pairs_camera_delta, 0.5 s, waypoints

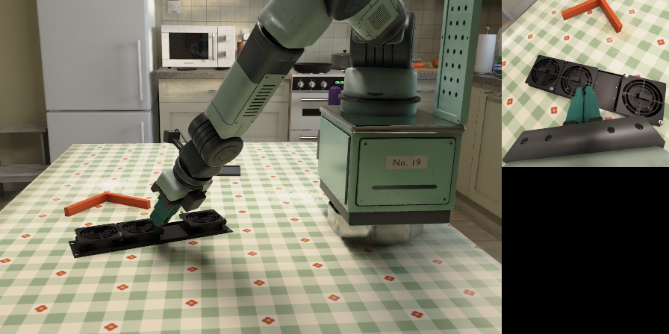R -172 94 1002, -51 64 58, 63 -18 76, 6. Camera 400, 1 -97 -25

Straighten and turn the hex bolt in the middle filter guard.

position x=+0 y=+0 z=+0 grip=-6
